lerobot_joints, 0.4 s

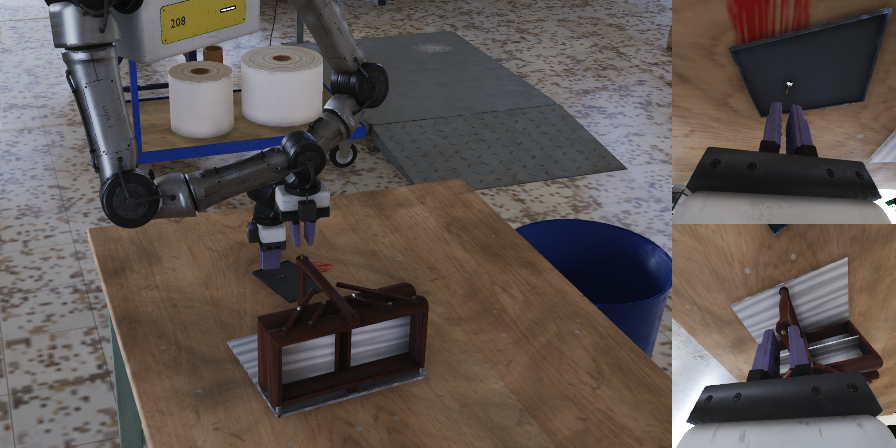R joints 16 7 -59 101 18 -103 95, 316 30 213, 0 0 -100, 54 84 0, 15. L joints 16 32 -96 100 13 -67 -34, 132 124 46, 0 1 -100, 83 -56 0, 10. Torso joints 600. Base. Camera 1549 -1257 1174, -59 66 -46, 74 67 2
{"right_j1.pos": 15.7, "right_j2.pos": 6.8, "right_j3.pos": -59.4, "right_j4.pos": 101.3, "right_j5.pos": 17.5, "right_j6.pos": -103.1, "right_j7.pos": 94.6, "right_grip.pos": 16, "left_j1.pos": 15.5, "left_j2.pos": 32.5, "left_j3.pos": -96.4, "left_j4.pos": 100.0, "left_j5.pos": 13.0, "left_j6.pos": -66.8, "left_j7.pos": -33.5, "left_grip.pos": 11, "t1.pos": 599.7, "forward.pos": 0.0, "left.pos": 0.0, "turn_left.pos": 0.0}

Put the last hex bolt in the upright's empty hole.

{"right_j1.pos": 15.7, "right_j2.pos": 6.7, "right_j3.pos": -59.4, "right_j4.pos": 101.3, "right_j5.pos": 17.5, "right_j6.pos": -103.1, "right_j7.pos": 94.6, "right_grip.pos": 16, "left_j1.pos": 16.1, "left_j2.pos": 32.9, "left_j3.pos": -96.8, "left_j4.pos": 99.4, "left_j5.pos": 14.7, "left_j6.pos": -64.2, "left_j7.pos": -35.5, "left_grip.pos": 11, "t1.pos": 599.7, "forward.pos": -0.1, "left.pos": 0.0, "turn_left.pos": 0.0}
